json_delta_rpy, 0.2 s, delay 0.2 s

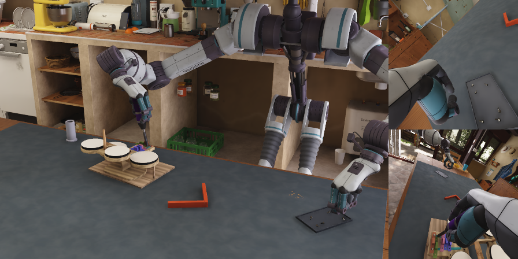R 638 -425 954, -5 14 -99, 45 89 10, 24, tips 22 37 153, 33 80 154, 9 83 153. L 781 362 830, 0 0 -100, -91 42 0, 0, tips 24 -44 134, 27 -72 136, 9 -54 93. Base. Camera 2017 472 1547, -84 -41 -37, -44 90 0

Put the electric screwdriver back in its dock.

{"right": {"position": {"x": 1.2, "y": 0.5, "z": 0.0}, "rotation": {"roll": -0.4, "pitch": 0.9, "yaw": -5.4}, "grip": 0.08}}
